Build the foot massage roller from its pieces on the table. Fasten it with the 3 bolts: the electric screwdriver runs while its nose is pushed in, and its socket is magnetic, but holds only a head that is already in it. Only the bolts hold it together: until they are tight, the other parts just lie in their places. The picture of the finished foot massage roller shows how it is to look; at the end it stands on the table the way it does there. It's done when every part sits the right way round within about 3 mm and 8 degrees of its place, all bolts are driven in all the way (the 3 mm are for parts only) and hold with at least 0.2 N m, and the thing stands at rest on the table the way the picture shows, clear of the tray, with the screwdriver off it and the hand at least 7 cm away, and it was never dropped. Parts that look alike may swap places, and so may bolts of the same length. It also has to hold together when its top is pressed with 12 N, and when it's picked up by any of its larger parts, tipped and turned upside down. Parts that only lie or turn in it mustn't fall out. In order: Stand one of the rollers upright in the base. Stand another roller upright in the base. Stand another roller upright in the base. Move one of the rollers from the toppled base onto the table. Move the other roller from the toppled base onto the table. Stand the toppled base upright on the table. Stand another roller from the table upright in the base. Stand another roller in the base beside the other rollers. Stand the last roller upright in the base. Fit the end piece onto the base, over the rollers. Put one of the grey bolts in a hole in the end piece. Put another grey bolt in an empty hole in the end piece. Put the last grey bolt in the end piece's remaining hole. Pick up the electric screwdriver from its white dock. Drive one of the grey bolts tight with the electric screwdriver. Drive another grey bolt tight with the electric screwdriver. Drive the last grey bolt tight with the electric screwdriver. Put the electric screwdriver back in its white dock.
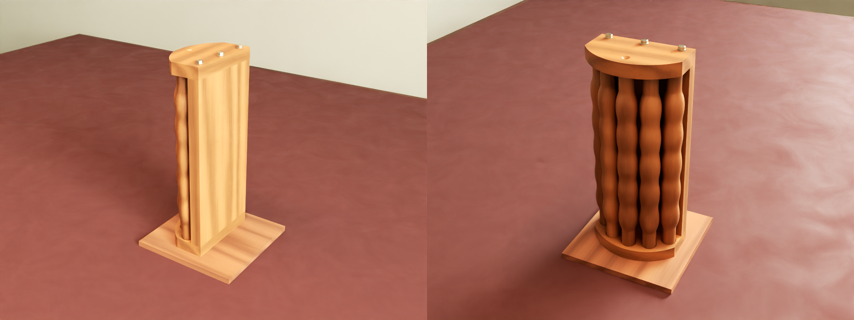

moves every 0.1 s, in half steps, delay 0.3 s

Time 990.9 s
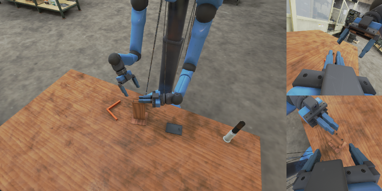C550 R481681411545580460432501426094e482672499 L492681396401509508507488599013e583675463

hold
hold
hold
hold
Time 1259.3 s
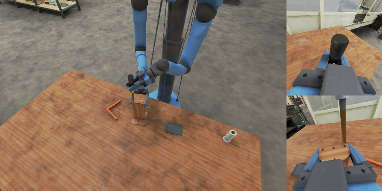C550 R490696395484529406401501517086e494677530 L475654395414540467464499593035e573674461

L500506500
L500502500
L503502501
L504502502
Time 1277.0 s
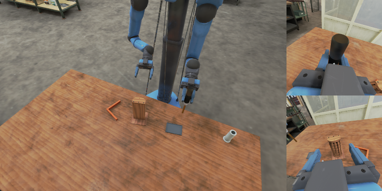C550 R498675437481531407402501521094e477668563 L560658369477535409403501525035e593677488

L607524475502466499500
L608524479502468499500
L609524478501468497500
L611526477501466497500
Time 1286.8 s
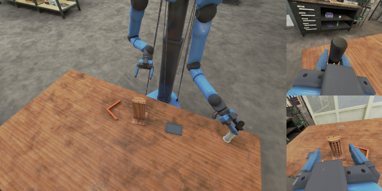C550 R498675437481531407402501521094e477668563 L643706349553537424417503444040e593677470

hold
hold
hold
L499498503
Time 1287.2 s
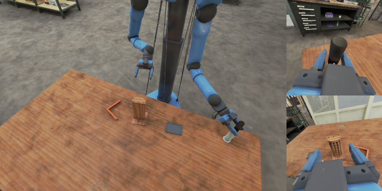C550 R498675437481531407402501521094e477668563 L643706349553537424417503444051e593677470

L498498504
L487496517500500500504
L477492534
L467492549
L463492557
L468494546500500500497
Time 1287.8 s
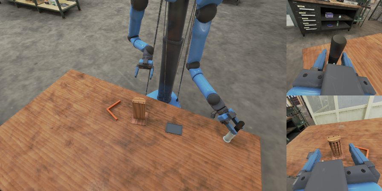C550 R498675437481531407402501521094e477668563 L640706353553537424417503444053e592677474

L478496528
L490498514
hold
hold
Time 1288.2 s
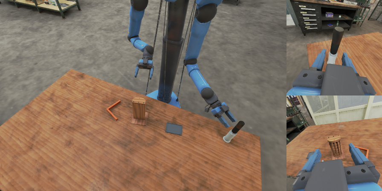C550 R498675438481531407402501521094e477668563 L634704363553537424417503444055e590677484

hold
hold
hold
hold
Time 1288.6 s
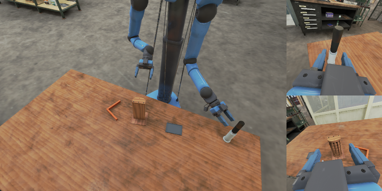C550 R498675437481531407402501521094e477668563 L633704364553537424417503444052e590677486

hold
hold
hold
hold
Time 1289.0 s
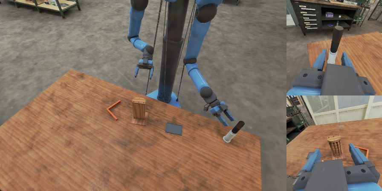C550 R498675437481531407402501521094e477668563 L633704364553537424417503444052e590677486

hold
hold
hold
hold
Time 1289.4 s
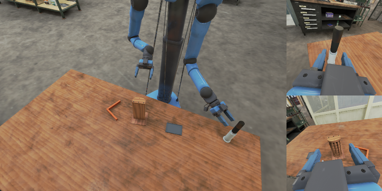C550 R498675437481531407402501521094e477668563 L633704364553537424417503444052e590677486

done
